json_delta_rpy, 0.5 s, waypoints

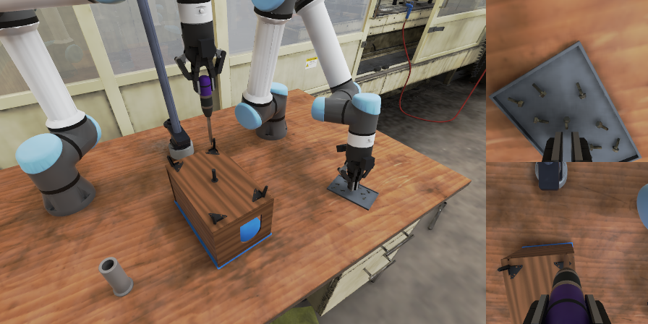R 240 47 1136, 0 1 -100, 0 100 1, 34. L 525 433 802, 20 -4 -98, 21 98 0, 8. Camera 861 -183 1394, -67 38 -64, 50 87 -2

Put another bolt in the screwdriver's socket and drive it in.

{"right": {"position": {"x": 1.0, "y": 1.0, "z": -8.6}, "grip": 0.28}, "left": {"position": {"x": 0.1, "y": 0.0, "z": -8.4}, "grip": 0.10}}
